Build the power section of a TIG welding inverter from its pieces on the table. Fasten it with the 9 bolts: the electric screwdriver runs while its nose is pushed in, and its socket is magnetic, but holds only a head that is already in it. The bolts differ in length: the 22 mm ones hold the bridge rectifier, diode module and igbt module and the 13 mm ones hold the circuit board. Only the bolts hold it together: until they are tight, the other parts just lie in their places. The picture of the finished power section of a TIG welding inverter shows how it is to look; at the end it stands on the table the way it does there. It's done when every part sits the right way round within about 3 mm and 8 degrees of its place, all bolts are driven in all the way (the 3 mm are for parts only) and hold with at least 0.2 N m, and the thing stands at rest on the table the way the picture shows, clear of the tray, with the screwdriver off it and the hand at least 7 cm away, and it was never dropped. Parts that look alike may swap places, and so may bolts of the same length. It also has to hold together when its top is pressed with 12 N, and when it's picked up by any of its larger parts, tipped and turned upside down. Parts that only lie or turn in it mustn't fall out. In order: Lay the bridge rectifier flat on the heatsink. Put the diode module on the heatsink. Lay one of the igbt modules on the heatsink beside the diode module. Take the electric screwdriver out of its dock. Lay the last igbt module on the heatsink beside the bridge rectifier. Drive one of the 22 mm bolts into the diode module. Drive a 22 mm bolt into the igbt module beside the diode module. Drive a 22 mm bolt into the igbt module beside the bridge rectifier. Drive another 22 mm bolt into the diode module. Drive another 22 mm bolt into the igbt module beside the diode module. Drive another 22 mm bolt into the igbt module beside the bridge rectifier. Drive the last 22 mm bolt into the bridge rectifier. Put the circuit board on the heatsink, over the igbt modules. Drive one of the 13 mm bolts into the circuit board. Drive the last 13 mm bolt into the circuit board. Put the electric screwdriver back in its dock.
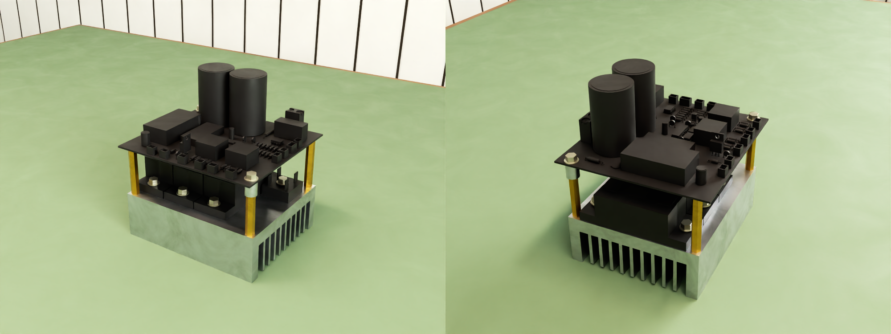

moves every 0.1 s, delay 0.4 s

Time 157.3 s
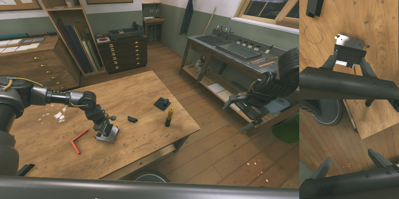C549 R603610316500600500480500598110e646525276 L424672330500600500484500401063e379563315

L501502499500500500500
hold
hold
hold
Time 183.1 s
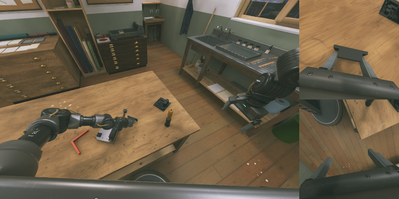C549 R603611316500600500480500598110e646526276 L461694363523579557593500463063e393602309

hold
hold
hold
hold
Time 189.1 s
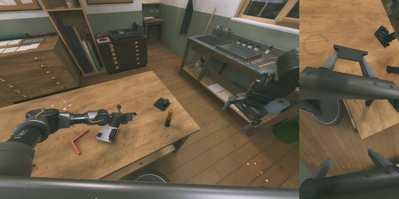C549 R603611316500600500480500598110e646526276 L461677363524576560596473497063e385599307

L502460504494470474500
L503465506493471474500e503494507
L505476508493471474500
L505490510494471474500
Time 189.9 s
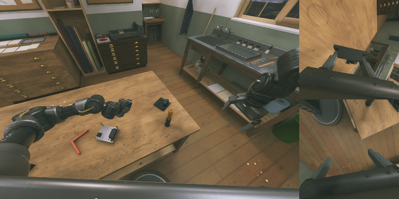C549 R603611316500600500480500598110e646526276 L462648366523571566531430564063e381595305

L499542500495472471500
L498541499495473471500
L498541498495473471500
L498540498495474472500
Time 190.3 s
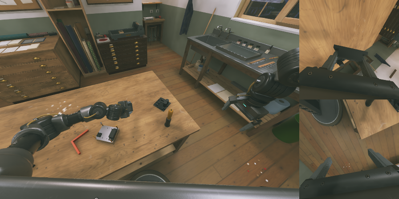C549 R603611316500600500480500598110e646526276 L464658369522569569478435573063e383605300

L499541499495474471500
L500541500495475472500
L501539501496479476500e523524482
L502535501497483481500
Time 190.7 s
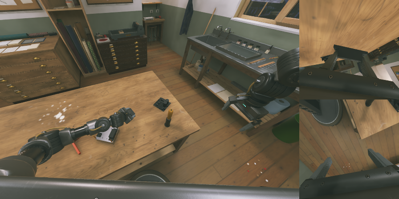C549 R603611316500600500480500598110e646526276 L463674368523566572431459559063e386618290

L501528500498489488500
L500519499499494494500
L499511498
L500505499500500499500
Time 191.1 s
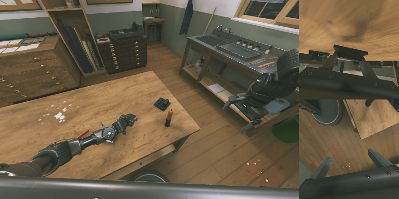C549 R603611316500600500480500598110e646526276 L463690369522563575407491535063e394629281

hold
L500503499
hold
hold
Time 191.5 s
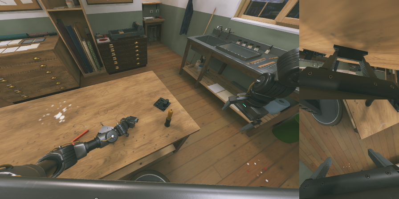C549 R603611316500600500480500598110e646526276 L463696369522562576404500528063e399633278

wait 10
L500503499499500500516
hold
hold
hold
L500499500499500500500
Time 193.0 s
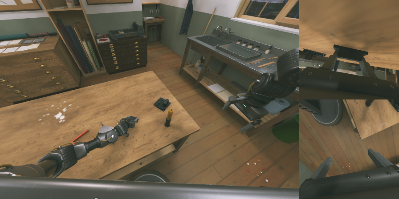C549 R603611316500600500480500598110e646526276 L463696369522561576404500528063e399633278

L500499499496500501500
L500498499491500503500
L501496501483500505500
L501494502476500507500
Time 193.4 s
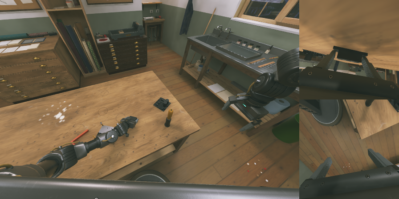C549 R603611316500600500480500598110e646526276 L463697368522562575404500528079e400633277

L500492502472500508500
L499491502471500509500
L498490501469500509500e556489542
L499488499467500510500
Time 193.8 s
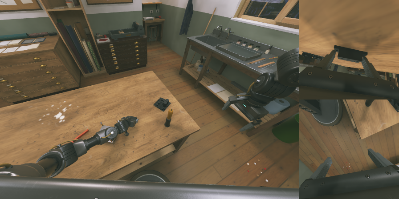C549 R603611316500600500480500598110e646526276 L463697368520571567404500528079e400632281

L501485496469501509500
L502483496475501507500
L501483496483500505500
L500484496490500503500
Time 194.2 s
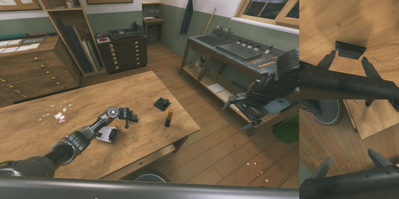C549 R603611316500600500480500598110e646526276 L463693369510593537404500527079e413628294

L499490496
hold
hold
hold
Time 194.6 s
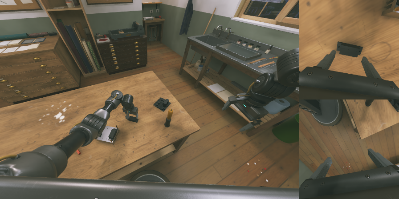C549 R603612316500600500480500598110e645526276 L463687368501600504404500528079e431616311

hold
L500499500
hold
hold
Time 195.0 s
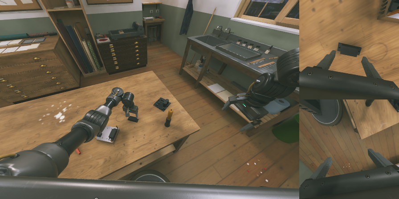C549 R603611316500600500480500598110e646526276 L463685367500600500404500528079e433613314

hold
hold
hold
hold
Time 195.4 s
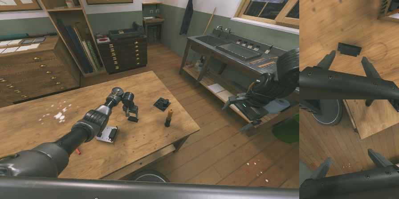C549 R603612316500600500480500598110e646526276 L463685367500600500404500528079e433613314

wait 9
L500503500
L500507499
L499514499
L498520500
L499522501
L500522501
L501518501
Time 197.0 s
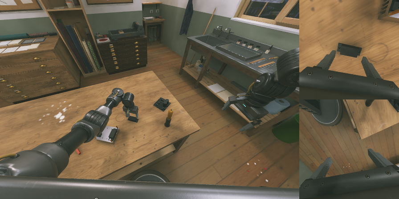C549 R603612316500600500480500598110e646526276 L463687367500600500404500528079e433614313

L500514500
L500509500
hold
hold
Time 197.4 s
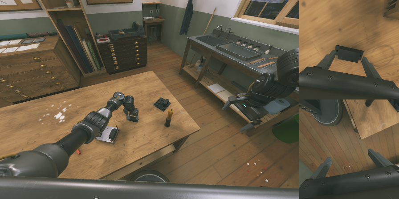C549 R603612316500600500480500598110e646526276 L463695368500600500404500528079e433615312

hold
hold
L500500500500499500460
L500500500500499500460
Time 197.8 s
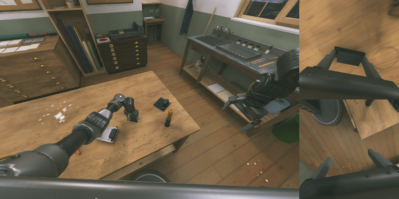C549 R603612316500600500480500598110e646526276 L463698368500600500404500528079e434616312

L500500499500500500460
L500500499500500500460
L500500500500500500490
L500500500500500500490
L500500500500500500490
L500498500
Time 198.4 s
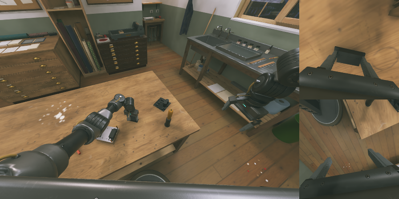C549 R603612316500600500480500598110e646526276 L463698368500600500404500527063e433616312

L500495500
L500488501
L500482501
L500478500
L501478499
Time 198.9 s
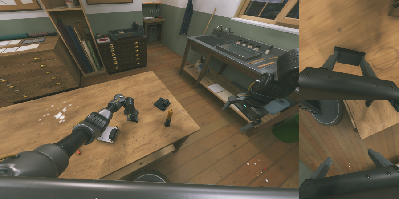C549 R603612316500600500480500598110e646526276 L463698367500600500404500527063e433616312

L501483499
L500488499
hold
hold
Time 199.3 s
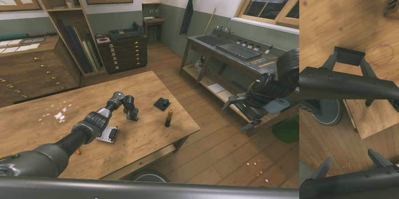C549 R603612316500600500480500598110e646526276 L463692368500600500404500527063e433615312

hold
hold
hold
hold
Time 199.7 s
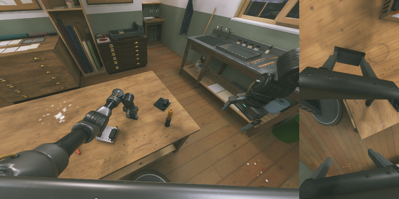C549 R603612316500600500480500598110e646526276 L463687367500600500404500527063e433614313

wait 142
L501499500e497493506
Le494488510
Le493485512
Le494485510
Le494484510
Le495484510
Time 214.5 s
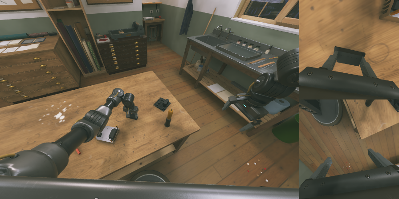C549 R603611316500600500480500598110e646526276 L463687368500600500404500527063e433613314

Le495485510
Le496485509
Le497485509
Le497484509
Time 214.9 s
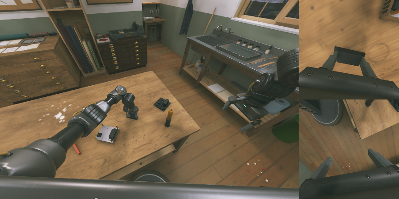C549 R603612316500600500480500598110e646526276 L464687368500600500404500527063e430607318

Le497484509
Le498484508
Le499484508
Le500483508
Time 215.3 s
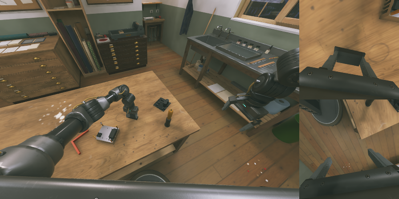C549 R603612316500600500480500598110e646526276 L464687368500600500404500527063e429602321

Le501482508
L500495500500502500500e499483508
L499490499500505500500
L498479499500509500500e490482506
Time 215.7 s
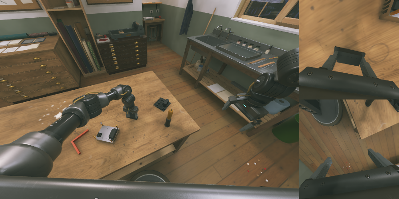C549 R603611316500600500480500598110e646526276 L464687368500600500404500527063e428595325

L499468499499514500500
L496462497499519500500
L493462492500523500500
L484468486500525500500e467473502
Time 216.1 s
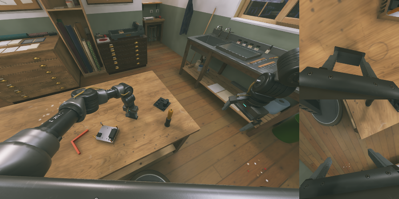C549 R603611316500600500480500598110e646525276 L463684367500600500405500532063e427589327

L476479478500525500500e463474499
L466489471499525500500
L459496466499525500500
L455500464499525500500
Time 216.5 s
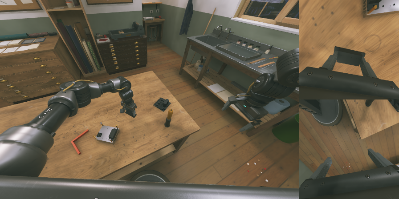C549 R603612316500600500480500598110e645526276 L461670366500600501417499556063e420580330

L456502464499525500500
L457502464499525500500
L457501464500525500500e455492475
L460501466500525500500
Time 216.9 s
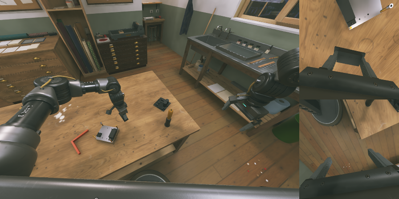C549 R603611316500600500480500598110e646525276 L448666354500600501441499581063e403572327

L462504469500525500500
L469513475499524500500
L477523483499524500500
L487531491500521500500
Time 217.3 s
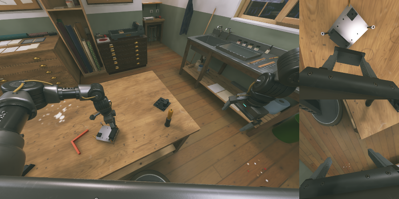C549 R603611316500600500480500598110e646525276 L431666340500600501472499596063e384570318

L495533498500517500500
L498528500500511500500
L499519501501506500500
L499510500501503500500
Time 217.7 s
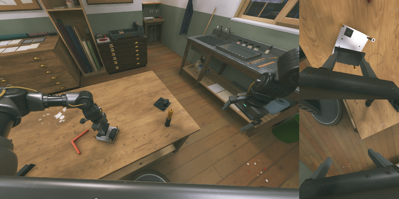C549 R603611316500600500480500598110e646525276 L420673332500600500505500600063e373570310

L500503500
hold
hold
hold
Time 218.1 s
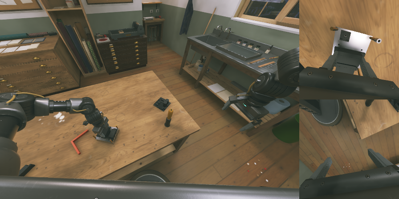C549 R603611316500600500480500598110e646525276 L418683331500600500519500598063e374577309

hold
hold
hold
hold
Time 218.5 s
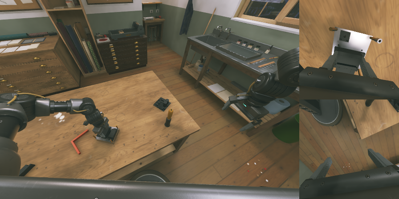C549 R603611316500600500480500598110e646525276 L418683331500600500520500598063e374577309

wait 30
L501500499
L503501499
L505503498
L508504498
L509505498
L508505498
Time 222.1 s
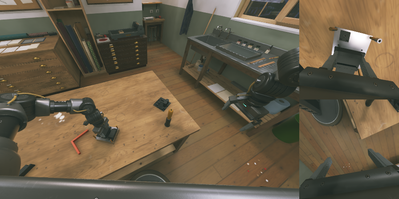C549 R603611316500600500480500598110e646525276 L418683331500600500520500598063e374577309

L505504499
L502503500
L500503500
L500503500
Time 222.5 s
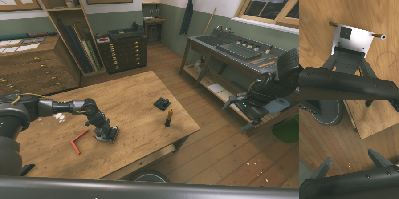C549 R603611316500600500480500598110e646525276 L421685331500600500520500598063e376579310

L500502500
L500502499
hold
hold
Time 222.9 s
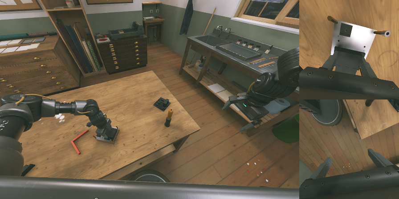C549 R603611316500600500480500598110e646525276 L422686330500600500520500598063e377580310

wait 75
R498500501500502500500 L499502499500500500514
R496501503500506500500 L499502499500500500507
R492503505500512500500 L499501499
R488505508500521500500 L499498500
R484507511500529500500e488496519 L500492501
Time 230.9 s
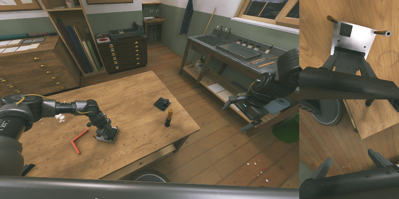C549 R603611316500600500480500598110e646525276 L422687331500600500520500598063e377581310

R481509512500535500500 L501486500
R480509513500538500500 L501482500
R479510512500539500500 L501481500
R478510512500539500460 L500482499
